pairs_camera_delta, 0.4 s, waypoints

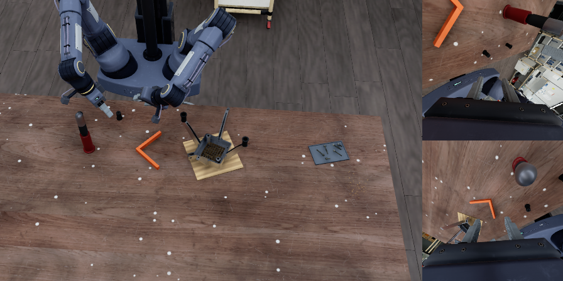R -396 -114 1835, 36 57 74, -59 -47 65, 54. L -272 -156 1910, -61 2 79, -74 -36 -56, 42. Base. Camera 1661, 2 -59 -81

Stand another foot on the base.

R: position x=-70 y=-2 z=-16 rotation rx=-1.4 ry=-21.7 rz=+0.2 | L: position x=-64 y=+14 z=+44 rotation rx=+21.6 ry=+9.6 rz=-6.6 | base forward=+0 left=+0 turn_left=+0.0
